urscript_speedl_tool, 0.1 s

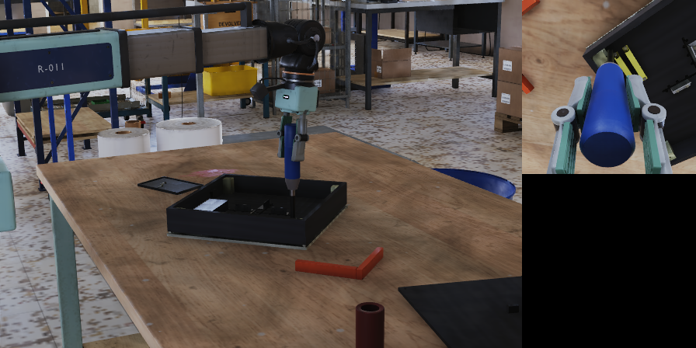R 51 388 1695, -11 99 -8, -61 0 80, 31. Base. Camera 583, -1 25 97, 100 2 0

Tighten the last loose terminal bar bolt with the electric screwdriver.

speedl(in_tool([0.000, 0.000, 0.000, 0.00, 0.00, 0.00]), a=5)
rq_move(198)
set_base([0.000, 0.000, 0.00])
